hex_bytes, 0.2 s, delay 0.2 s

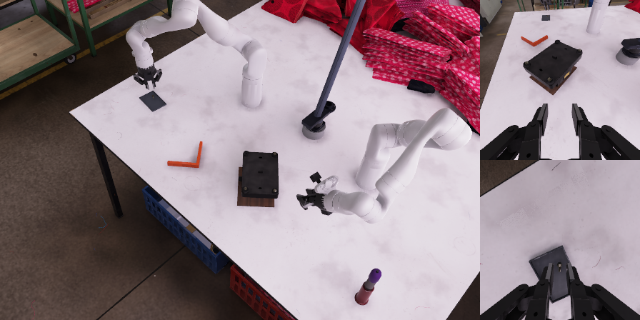R -363 1499 1640, 4 99 12, 96 -7 26, 19. L 280 1373 950, -44 67 60, 81 0 59, 37. Camera 1573, 3 78 63, 100 -3 0

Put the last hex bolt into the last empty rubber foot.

7B78018A98028017F2D1C800800800800800800902
